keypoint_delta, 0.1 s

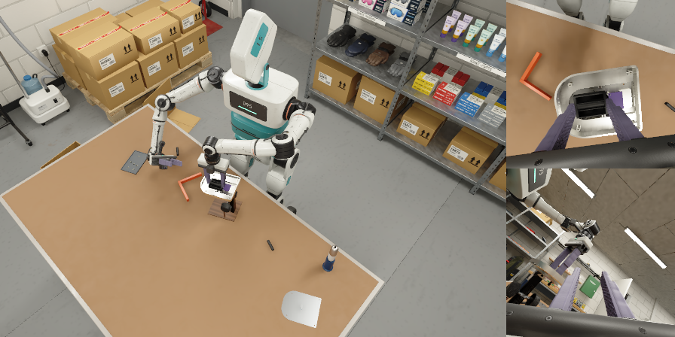R -373 1395 1113, 59 -54 -59, -80 -45 -39, 42. L -171 1402 1009, 0 100 0, 95 0 -31, 62. Base. Camera 1615, 0 79 61, 100 0 0

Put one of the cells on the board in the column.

R500500500 L500494500 B500500500
